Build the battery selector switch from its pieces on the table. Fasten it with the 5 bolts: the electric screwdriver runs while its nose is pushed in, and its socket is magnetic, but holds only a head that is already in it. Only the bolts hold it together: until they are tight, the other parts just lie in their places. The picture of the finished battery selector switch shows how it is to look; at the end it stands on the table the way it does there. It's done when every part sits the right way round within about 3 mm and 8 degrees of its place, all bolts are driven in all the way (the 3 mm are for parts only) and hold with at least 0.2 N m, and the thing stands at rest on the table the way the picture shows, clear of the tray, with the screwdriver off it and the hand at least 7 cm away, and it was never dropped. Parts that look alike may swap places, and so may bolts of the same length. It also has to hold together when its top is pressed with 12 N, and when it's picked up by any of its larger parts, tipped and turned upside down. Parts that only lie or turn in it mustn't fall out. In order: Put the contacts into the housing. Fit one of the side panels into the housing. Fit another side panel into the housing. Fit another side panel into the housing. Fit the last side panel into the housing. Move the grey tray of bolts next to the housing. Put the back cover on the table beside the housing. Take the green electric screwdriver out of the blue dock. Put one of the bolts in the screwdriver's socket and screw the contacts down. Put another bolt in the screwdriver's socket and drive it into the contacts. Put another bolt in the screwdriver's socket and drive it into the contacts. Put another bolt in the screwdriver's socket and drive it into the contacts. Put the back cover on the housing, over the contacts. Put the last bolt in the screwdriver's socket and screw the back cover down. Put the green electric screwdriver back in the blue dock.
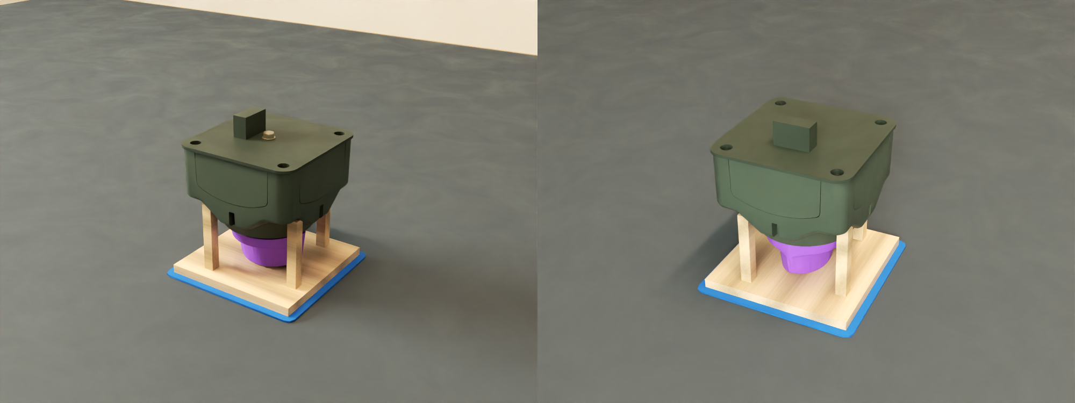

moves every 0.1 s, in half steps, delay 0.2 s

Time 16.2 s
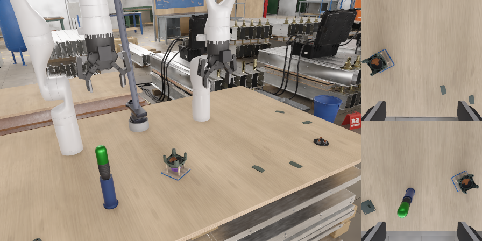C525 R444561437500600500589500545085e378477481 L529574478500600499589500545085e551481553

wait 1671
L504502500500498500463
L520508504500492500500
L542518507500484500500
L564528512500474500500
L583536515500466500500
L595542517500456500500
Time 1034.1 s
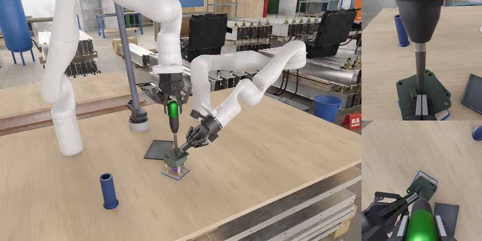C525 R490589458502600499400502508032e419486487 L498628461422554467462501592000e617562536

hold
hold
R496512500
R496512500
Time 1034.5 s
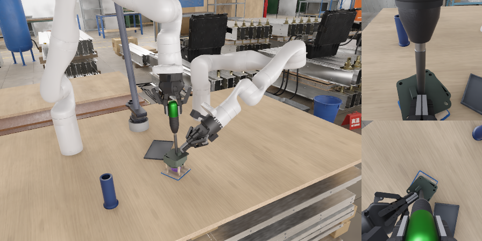C525 R490589458502600499400502507032e419486487 L498628461422554467462501592000e617562536

hold
hold
hold
hold
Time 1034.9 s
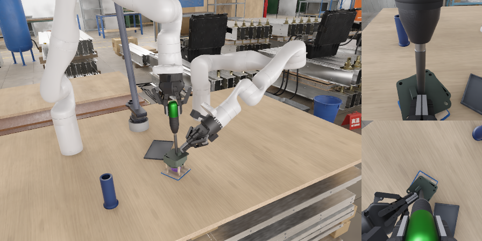C525 R490589458502600499400502508032e419486487 L498628461422554467462501592000e617562536

hold
hold
hold
hold
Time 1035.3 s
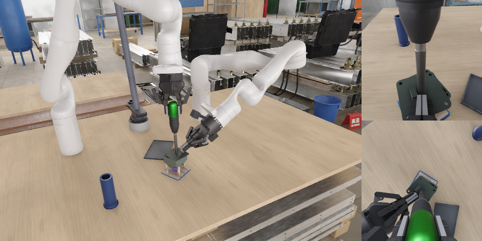C525 R490589458502600499400502508032e419486486 L498628461422554467462501592000e617562536

hold
hold
hold
hold
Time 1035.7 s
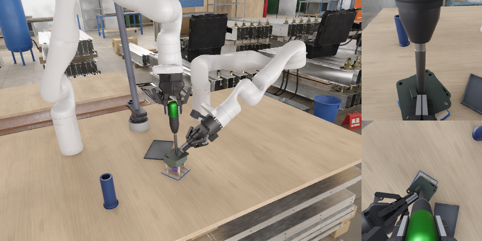C525 R490589458502600499400502508032e419486487 L498628461422554467462501592000e617562536

hold
hold
hold
hold
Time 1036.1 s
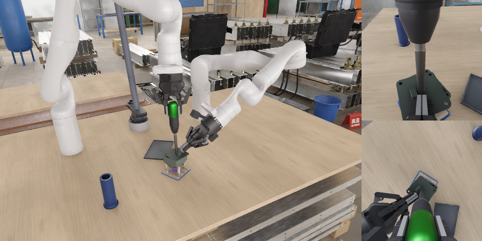C525 R490589458502600499400502508032e419486486 L498628461422554467462501592000e617562536

hold
hold
hold
hold
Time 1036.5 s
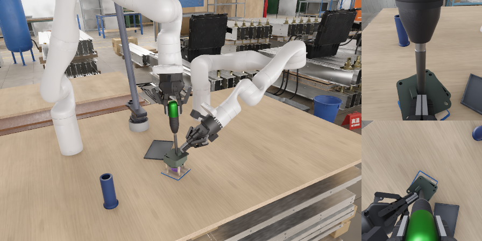C525 R490589458502600499400502508032e419486487 L498628461422554467462501592000e617562536

hold
hold
hold
hold
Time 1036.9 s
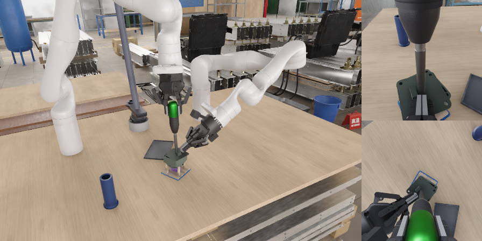C525 R490589458502600499400502508032e419486486 L498628461422554467462501592000e617562536

hold
hold
hold
hold
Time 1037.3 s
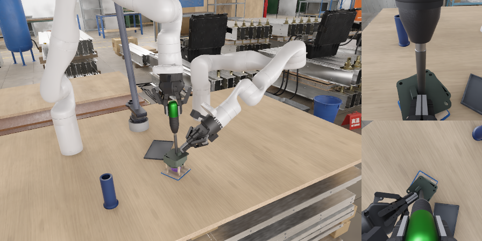C525 R490589458502600499400502508032e419486486 L498628461422554467462501592000e617562536

hold
hold
hold
hold
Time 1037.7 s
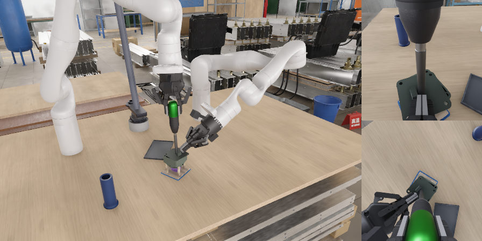C525 R490589458502600499400502508032e419486487 L498628461422554467462501592000e617562536

R495512502
hold
R496512503
hold
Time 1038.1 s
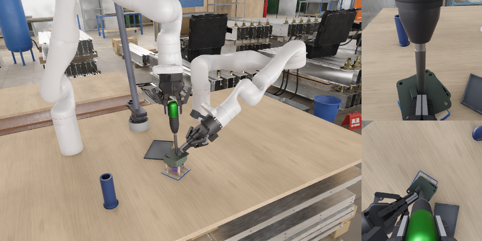C525 R490589458502600499400502508032e419486487 L498628461422554467462501592000e617562536

hold
hold
hold
hold
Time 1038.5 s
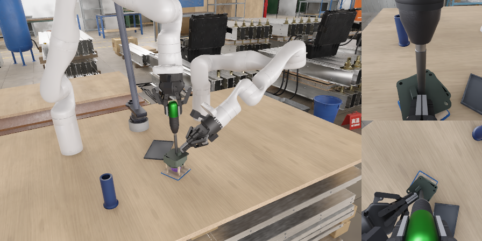C525 R490589458502600499400502508032e419486487 L498628461422554467462501592000e617562536

hold
hold
hold
hold
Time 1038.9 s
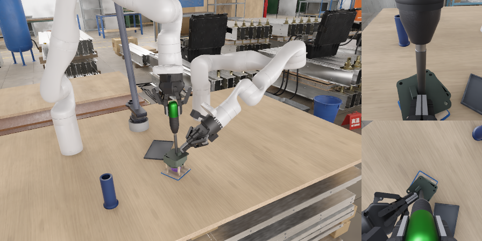C525 R490589458502600499400502508032e419486487 L498628461422554467462501592000e617562536

hold
hold
hold
hold
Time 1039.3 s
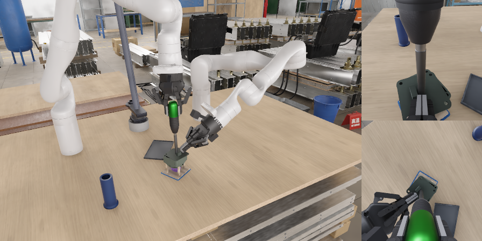C525 R490589458502600499400502508032e419486487 L498628461422554467462501592000e617562536

hold
hold
hold
hold
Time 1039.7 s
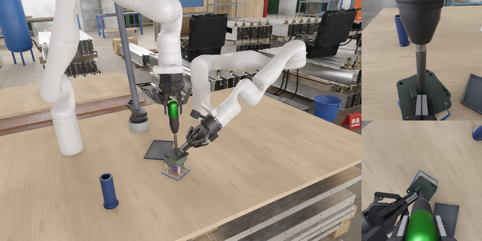C525 R490589458502600499400502508032e419486487 L498628461422554467462501592000e617562536

hold
hold
hold
hold
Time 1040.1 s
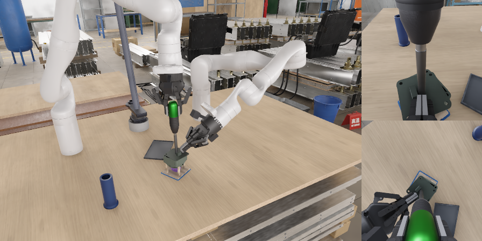C525 R490589458502600499400502508032e419486487 L498628461422554467462501592000e617562536

hold
hold
hold
hold
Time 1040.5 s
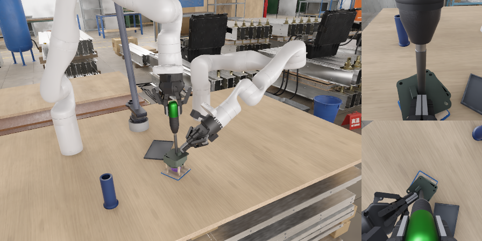C525 R490589458502600499400502508032e419486487 L498628461422554467462501592000e617562536

hold
hold
hold
hold
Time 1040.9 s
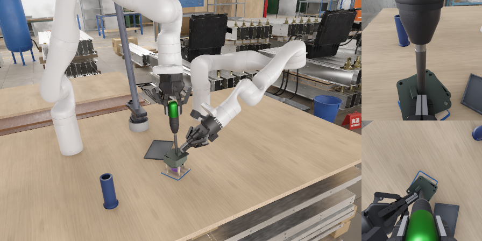C525 R490589458502600499400502508032e419486487 L498628461422554467462501592000e617562536

hold
hold
hold
hold
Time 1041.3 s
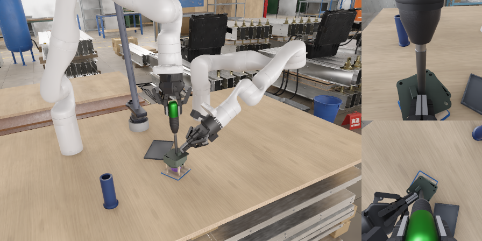C525 R490589458502600499400502508032e419486487 L498628461422554467462501592000e617562536

hold
hold
hold
hold
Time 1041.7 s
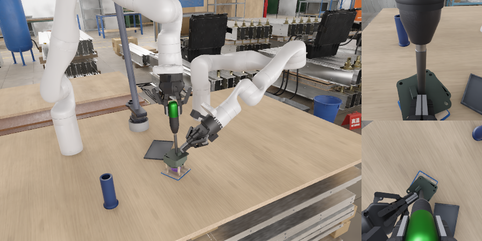C525 R490589458502600499400502508032e419486487 L498628461422554467462501592000e617562536

hold
hold
hold
hold
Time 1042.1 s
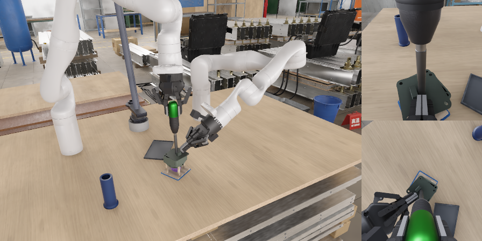C525 R490589458502600499400502508032e419486487 L498628461422554467462501592000e617562536

hold
hold
hold
hold
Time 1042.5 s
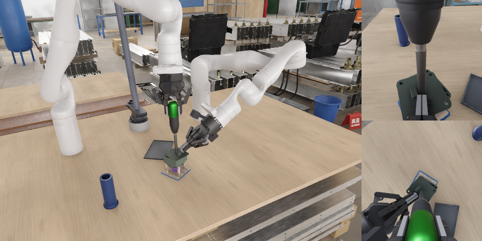C525 R490589458502600499400502508032e419486487 L498628461422554467462501592000e617562536

hold
hold
hold
hold
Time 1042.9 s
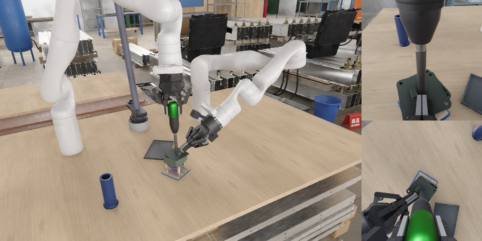C525 R490589458502600499400502508032e419486487 L498628461422554467462501592000e617562536

hold
hold
hold
hold
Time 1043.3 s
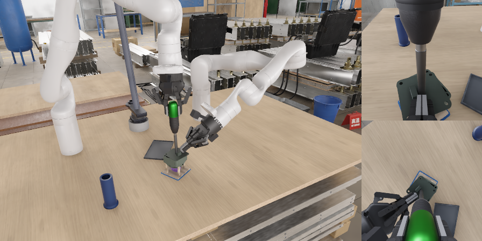C525 R490589458502600499400502508032e419486487 L498628461422554467462501592000e617562536

hold
hold
hold
hold
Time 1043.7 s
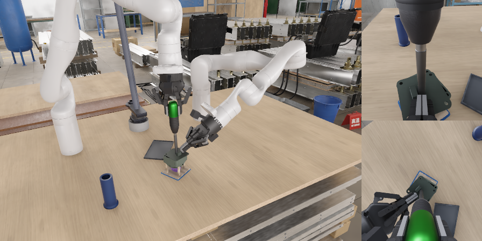C525 R490589458502600499400502508032e419486487 L498628461422554467461501592000e617562536

hold
hold
hold
hold
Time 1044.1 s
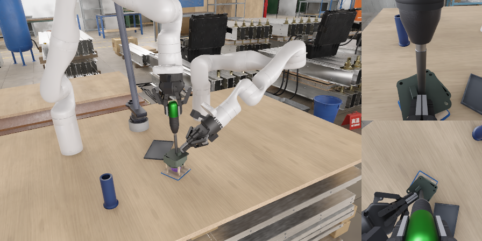C525 R490589458502600499400502508032e419486487 L498628461422554467462501592000e617562536

hold
hold
hold
hold
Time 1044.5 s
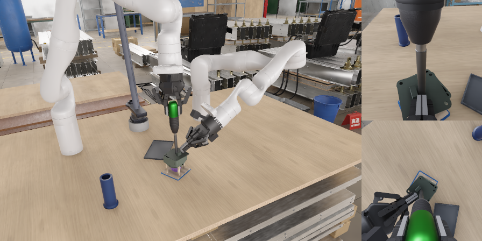C525 R490589458502600499400502508032e419486487 L498628461422554467462501592000e617562536

hold
hold
hold
hold
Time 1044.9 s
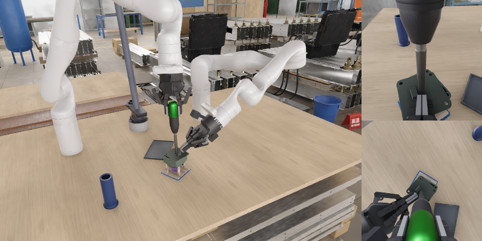C525 R490589458502600499400502508032e419486487 L498628461422554467462501592000e617562536

hold
hold
hold
hold
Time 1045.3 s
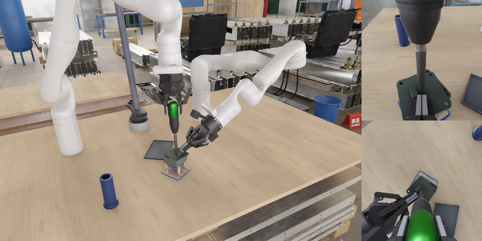C525 R490589458502600499400502508032e419486487 L498628461422554467462501592000e617562536

hold
hold
hold
hold
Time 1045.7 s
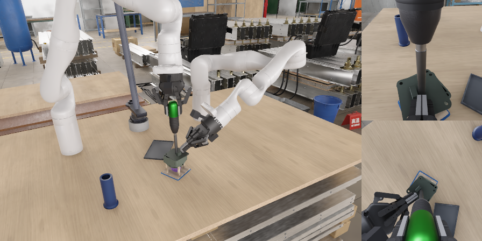C525 R490589458502600499400502508032e419486487 L498628461422554467462501592000e617562536

hold
hold
hold
hold
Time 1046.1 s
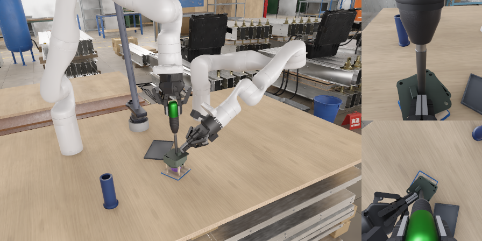C525 R490589458502600499400502508032e419486487 L498628461422554467462501592000e617562536

hold
hold
hold
hold
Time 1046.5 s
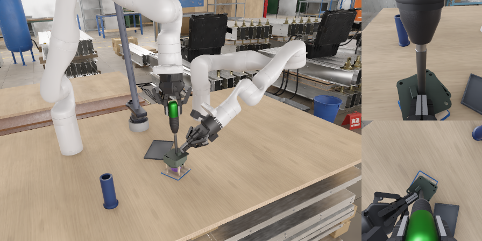C525 R490589458502600499400502508032e419486487 L498628461422554467462501592000e617562536

hold
hold
hold
hold
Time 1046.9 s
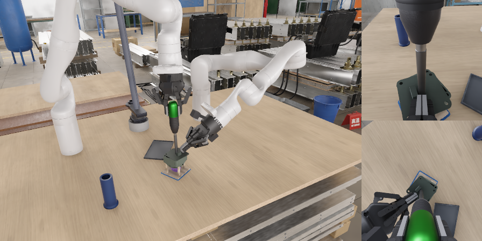C525 R490589458502600499400502508032e419486487 L498628461422554467462501592000e617562536

hold
hold
hold
hold
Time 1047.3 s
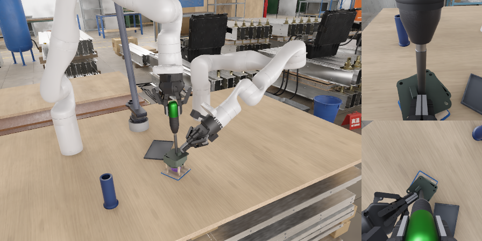C525 R490589458502600499400502508032e419486487 L498628461422554467462501592000e617562536

hold
hold
hold
hold
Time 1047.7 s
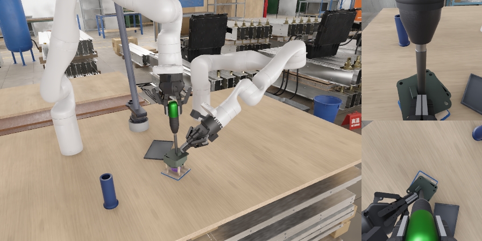C525 R490589458502600499400502508032e419486487 L498628461422554467462501592000e617562536

hold
hold
hold
hold
